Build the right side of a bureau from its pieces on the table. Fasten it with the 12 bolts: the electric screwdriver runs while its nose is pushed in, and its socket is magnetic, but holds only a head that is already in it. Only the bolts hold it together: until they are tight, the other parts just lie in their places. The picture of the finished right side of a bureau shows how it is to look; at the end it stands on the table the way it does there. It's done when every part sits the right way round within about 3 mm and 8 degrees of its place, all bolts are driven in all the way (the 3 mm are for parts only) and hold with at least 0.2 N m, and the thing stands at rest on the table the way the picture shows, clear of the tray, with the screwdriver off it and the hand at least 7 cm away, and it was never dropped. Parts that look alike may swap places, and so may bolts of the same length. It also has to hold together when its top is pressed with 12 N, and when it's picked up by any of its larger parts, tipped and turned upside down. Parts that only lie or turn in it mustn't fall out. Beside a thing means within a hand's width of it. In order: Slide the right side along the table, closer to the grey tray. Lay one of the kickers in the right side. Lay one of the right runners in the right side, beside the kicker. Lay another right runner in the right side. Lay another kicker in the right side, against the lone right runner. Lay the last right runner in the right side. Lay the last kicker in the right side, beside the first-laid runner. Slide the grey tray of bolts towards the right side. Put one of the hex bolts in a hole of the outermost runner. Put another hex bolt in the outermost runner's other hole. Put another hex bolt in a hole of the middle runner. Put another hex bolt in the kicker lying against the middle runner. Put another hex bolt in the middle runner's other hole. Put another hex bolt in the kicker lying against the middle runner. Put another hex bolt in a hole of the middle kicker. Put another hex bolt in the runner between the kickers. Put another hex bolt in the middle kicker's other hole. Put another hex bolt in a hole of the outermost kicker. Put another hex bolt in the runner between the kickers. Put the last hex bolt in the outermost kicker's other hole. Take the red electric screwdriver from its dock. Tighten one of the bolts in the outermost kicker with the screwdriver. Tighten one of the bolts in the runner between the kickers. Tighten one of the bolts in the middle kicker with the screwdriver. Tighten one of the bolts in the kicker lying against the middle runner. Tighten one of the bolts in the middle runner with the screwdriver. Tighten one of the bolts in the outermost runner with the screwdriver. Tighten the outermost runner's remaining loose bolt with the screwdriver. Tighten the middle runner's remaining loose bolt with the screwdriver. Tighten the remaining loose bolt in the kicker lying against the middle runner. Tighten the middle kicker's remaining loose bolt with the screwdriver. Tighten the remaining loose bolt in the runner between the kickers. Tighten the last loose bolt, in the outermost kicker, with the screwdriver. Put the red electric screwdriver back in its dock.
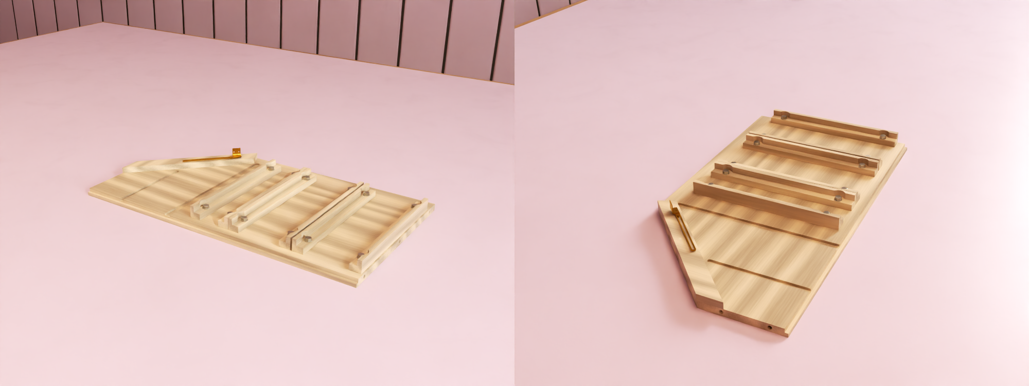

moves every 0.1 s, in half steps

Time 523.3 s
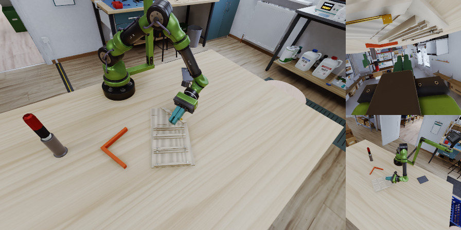C549 R509628349447535423582500443006e495544400

R454524420477478514500
R465526440482482510500
R480524468489490507500
R493518487495496503500
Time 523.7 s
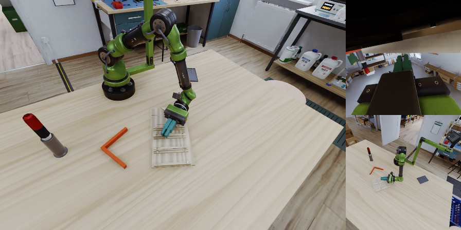C549 R502634338453522414588500452006e498549396

hold
hold
R500500500
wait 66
R493502504e494498493
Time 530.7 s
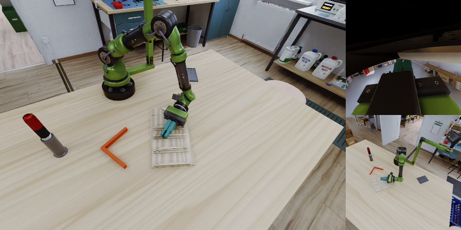C549 R502634338453522414588500452006e499550396

R480504511
R471504515
R467506516
R472510513
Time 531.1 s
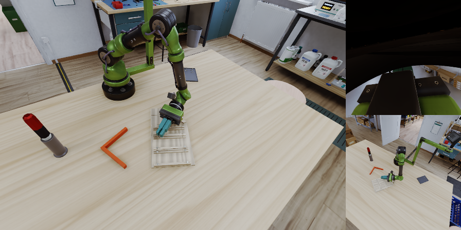C549 R497635341454522414588500452006e498549395

R483514508
R493516504
R498512500
R500506500
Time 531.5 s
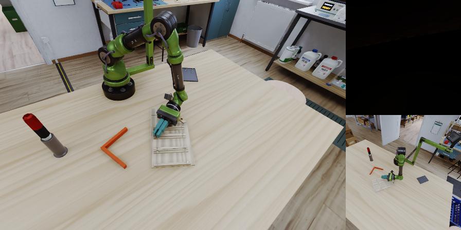C549 R495638342453522414588500452006e499551395

R500504500
R500506500
R500506500
hold
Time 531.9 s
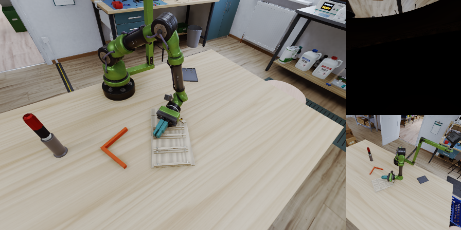C549 R495639342453522414588500452006e499552395

hold
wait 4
R500500500500500500515
R500500500500500500505
hold
